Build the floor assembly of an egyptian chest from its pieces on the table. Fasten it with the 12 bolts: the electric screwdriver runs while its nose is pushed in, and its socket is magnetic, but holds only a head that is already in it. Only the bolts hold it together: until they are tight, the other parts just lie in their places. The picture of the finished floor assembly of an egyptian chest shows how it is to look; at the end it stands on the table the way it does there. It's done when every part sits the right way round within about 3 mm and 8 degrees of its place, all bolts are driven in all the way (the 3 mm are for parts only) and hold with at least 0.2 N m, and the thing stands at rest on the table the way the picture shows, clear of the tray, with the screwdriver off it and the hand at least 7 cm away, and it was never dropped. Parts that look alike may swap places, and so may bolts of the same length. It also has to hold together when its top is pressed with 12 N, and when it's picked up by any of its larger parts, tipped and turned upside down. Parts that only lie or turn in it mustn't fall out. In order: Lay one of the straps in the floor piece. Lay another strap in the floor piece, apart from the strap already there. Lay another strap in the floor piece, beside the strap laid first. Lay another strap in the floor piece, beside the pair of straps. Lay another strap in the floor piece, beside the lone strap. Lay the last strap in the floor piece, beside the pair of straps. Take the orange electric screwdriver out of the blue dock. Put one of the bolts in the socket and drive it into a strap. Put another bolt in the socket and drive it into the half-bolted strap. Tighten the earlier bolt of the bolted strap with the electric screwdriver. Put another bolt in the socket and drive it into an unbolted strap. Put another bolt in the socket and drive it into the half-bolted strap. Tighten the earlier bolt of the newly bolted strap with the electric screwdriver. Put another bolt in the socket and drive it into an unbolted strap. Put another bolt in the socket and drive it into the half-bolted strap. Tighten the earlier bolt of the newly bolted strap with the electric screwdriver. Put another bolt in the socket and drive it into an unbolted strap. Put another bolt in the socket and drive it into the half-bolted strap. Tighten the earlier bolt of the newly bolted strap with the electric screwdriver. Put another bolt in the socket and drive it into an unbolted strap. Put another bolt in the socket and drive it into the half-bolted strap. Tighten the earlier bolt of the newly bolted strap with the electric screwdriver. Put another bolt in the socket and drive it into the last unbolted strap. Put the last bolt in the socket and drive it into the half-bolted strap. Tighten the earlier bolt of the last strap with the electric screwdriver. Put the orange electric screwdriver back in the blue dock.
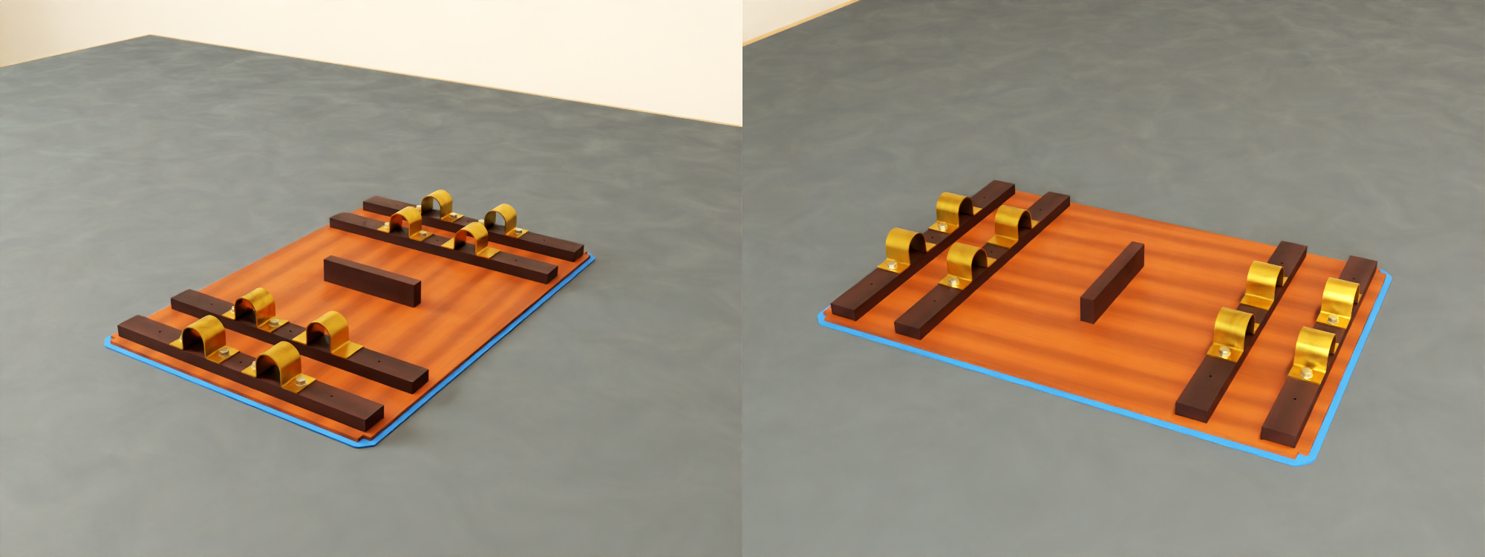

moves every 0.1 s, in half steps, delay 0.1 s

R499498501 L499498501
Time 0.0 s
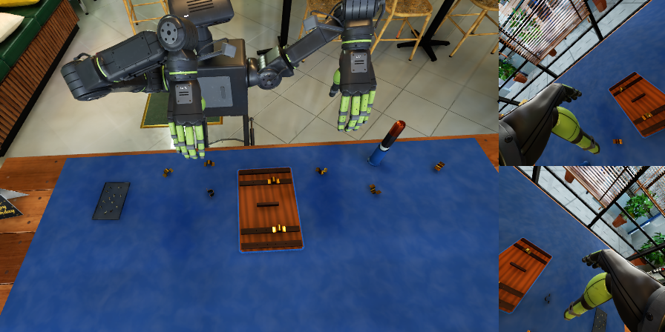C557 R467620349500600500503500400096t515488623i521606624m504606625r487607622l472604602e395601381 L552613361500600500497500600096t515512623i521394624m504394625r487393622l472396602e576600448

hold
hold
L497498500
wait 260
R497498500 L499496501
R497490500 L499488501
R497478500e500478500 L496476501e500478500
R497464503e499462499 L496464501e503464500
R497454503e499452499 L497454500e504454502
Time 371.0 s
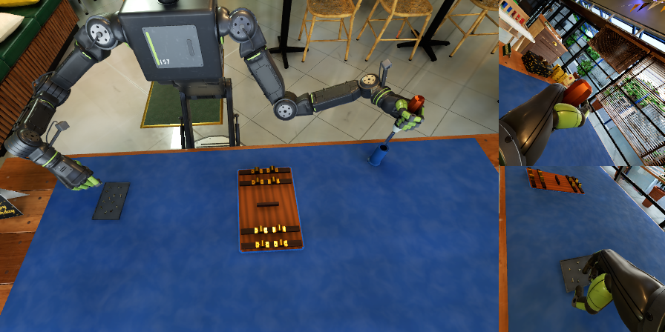C557 R361687359506596527573514434021t517522608i516573609m506543574r490540566l479539560e318650431 L613639366475498403403507525000t535435603i520463569m505464569r491468565l479470563e532672426

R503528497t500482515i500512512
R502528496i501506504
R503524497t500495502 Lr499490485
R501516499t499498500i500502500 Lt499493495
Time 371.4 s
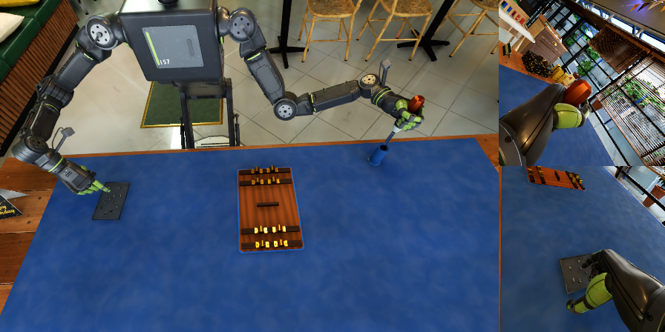C557 R362694358506596527573514434052t516501625i515593626m506543574r490540566l479539560e320653430 L613639366475498403403507525000t535435603i520463569m505464569r491468565l478470563e532672426

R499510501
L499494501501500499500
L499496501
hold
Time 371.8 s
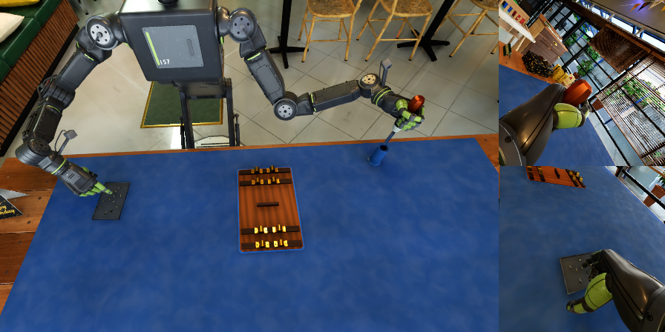C557 R362695358506596527573514434053t515500624i515593625m506543574r490540566l479539560e320654430 L613639366475498403403507525000t536435602i520463569m505464569r491468565l478470563e532672426

Li500491487
hold
Lm501491487
Lt498494496
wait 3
Lm500491487
hold
R496504501 Li501491487
R490510501
R487516501
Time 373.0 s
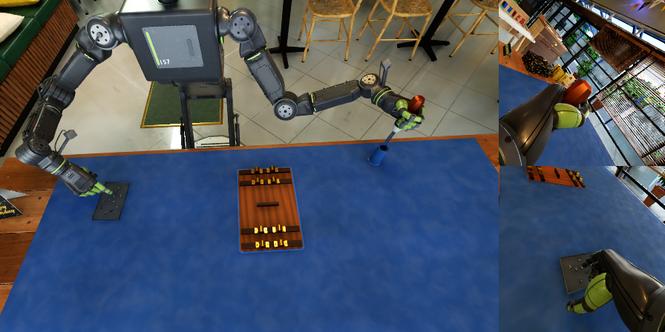C557 R362696358506596527573514434053t515500624i515593625m506543574r490540566l479539560e320654430 L613639366475498403403507525000t535435602i520463569m506464569r491468565l478470563e532672426

R486518500500498497500 Lm499491487
R492514500
R500508503500500500500
R506504506
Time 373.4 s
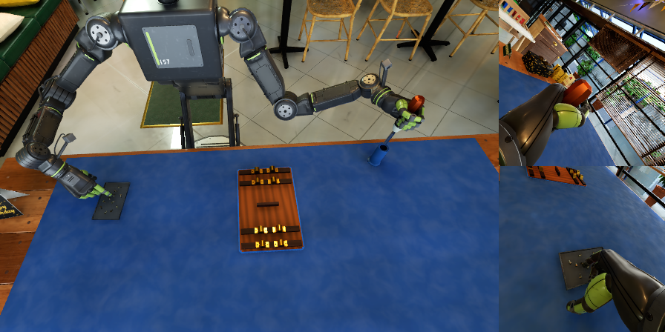C557 R360700357507596528574513434053t515500624i515593625m506543574r490540566l479539560e321655431 L613639366475498403403507525000t535435602i520463569m505464569r491468565l478470563e532672426

R508500506
R510498504
R508498503
R506494503
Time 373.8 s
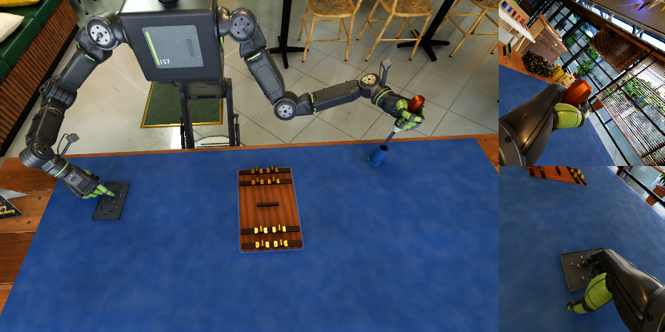C557 R361700358507596528574514434053t515500624i515593625m506543574r490540566l479539560e321655431 L613639366475498403403507525000t535435602i520463569m505464569r491468565l478470563e532672426

R501490501t500503500i500497500
R500484500t501508496i500489489 Lm500491486
R503480497499502499500t500511489i500488485
R507484493497502497500t501512483i501490484
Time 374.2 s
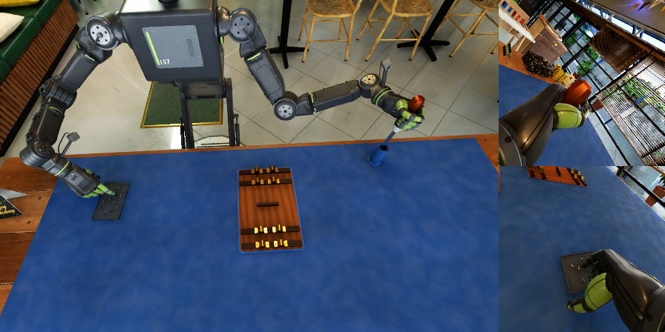C557 R363698358507596527574514434042t515506623i515583620m506543574r490540566l479539560e321655431 L613639366475498403403507525000t535435602i520463569m505464569r491468565l478470563e532672426

R509492489496502496500t501509486i502491492
R512500486494504494500t501511492i502490497
R512506486493504493500t500510497i501490499
R513510488494504494500t501511500i501488500
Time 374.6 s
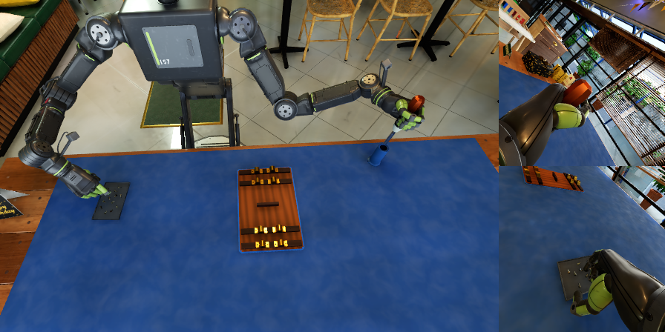C557 R365697355511596524572509432022t517520607i517571608m506543574r490540566l479539560e322656430 L613639366475498403403507525000t535435602i520463569m505464569r491468565l478470563e532672426

R513512488494504494500t501508500i501490500
R513514485494506494500i501495500
R512516486494506494500t500505500i500497500
R509516489494504494500t500503500i500498499 Li502491486m501491487
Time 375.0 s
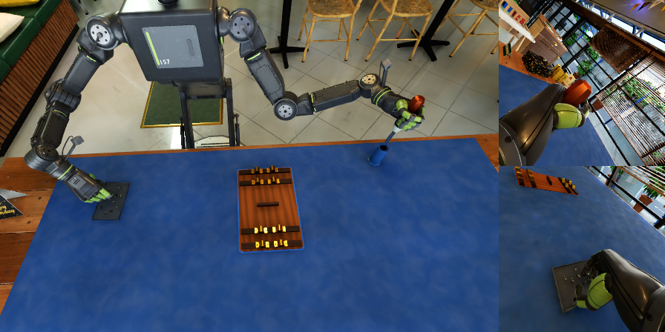C557 R369700352516597520570503429007t518530607i518561608m506543574r490540566l479539560e325659429 L613639366475498403403507525000t535435602i520463569m505464569r491468565l478470563e532672426

R506514492t500503497i501490496m500500498r500500499l500500499
Rt501511493i503484491m500500497r500500497l500500497
R500500500t502516490i504483489m500500497
Rt500496503i499508504m500500502r500500501l500500501
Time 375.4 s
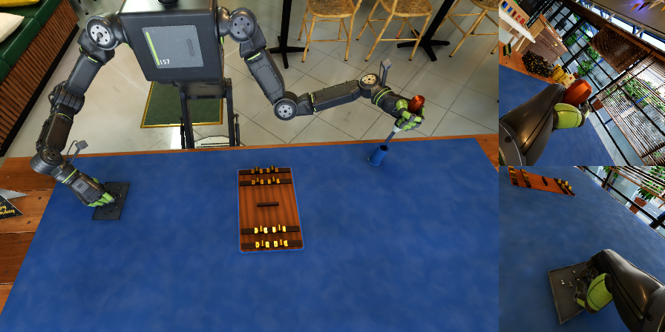C557 R370702350518597518569500428000t518536604i520552604m506543572r490540565l479539558e326661429 L613639366475498403403507525000t535435602i520463569m506464569r491468565l478470563e532672426

R499498501499500499500t500497504i498509505l500500502 Li501491487m500491487
hold
Rr500500501
hold
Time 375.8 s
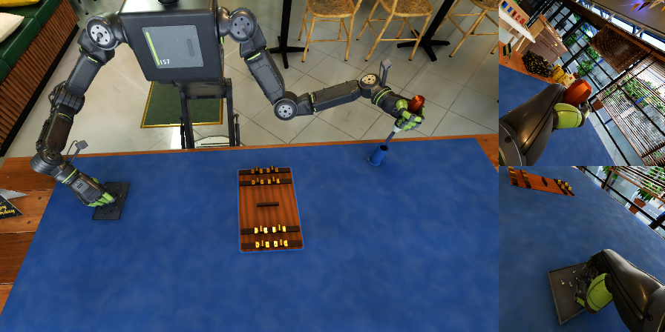C557 R370702350518597517570500428000t518535606i519558608m506543574r490540565l479539559e326661429 L613639366475498403403507525000t535435602i520463569m506464569r491468565l478470563e532672426

Lt498495496m499491487
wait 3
Li500491487
hold
Lt499495497
R501500501
R503504500
R504508499 Lt499495498
R506514497
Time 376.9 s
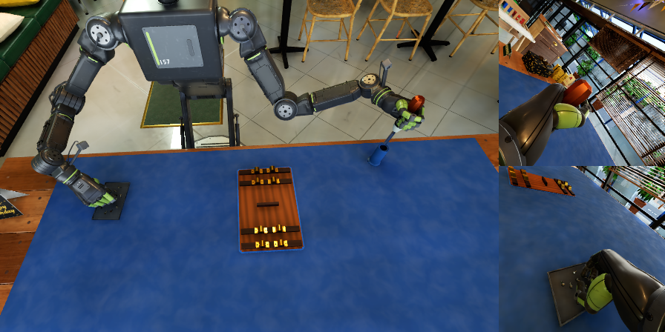C557 R371703349518597517569500428001t518535606i519559608m506543574r490540566l479539559e327661429 L613639366475498403403507525000t535435602i520463569m505464569r491468565l478470563e532672426

R506516497 Lm500491486
R503510500
R499504501499500501500 Li501491487
Lt498494496
